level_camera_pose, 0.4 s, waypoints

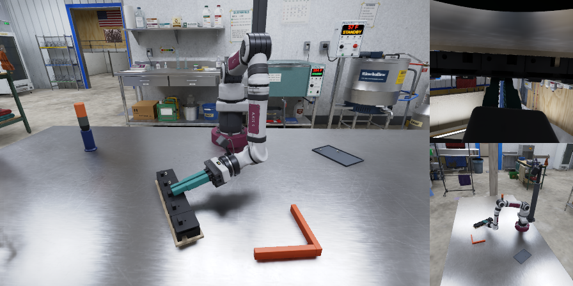R -103 331 461, -89 22 -39, 39 -4 -92, 6. Camera 1137, 0 40 92, 100 1 0
R474583365411522461539496408006

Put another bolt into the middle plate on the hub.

R474582365411522461539496408021
